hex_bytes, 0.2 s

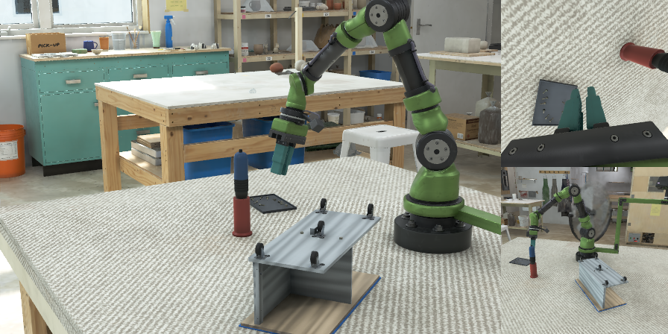R 65 417 1735, -26 96 -12, -59 -26 -77, 12. Camera 540, 0 23 97, 100 2 0

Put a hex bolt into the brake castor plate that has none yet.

6A56198E88E96E69A6DEF
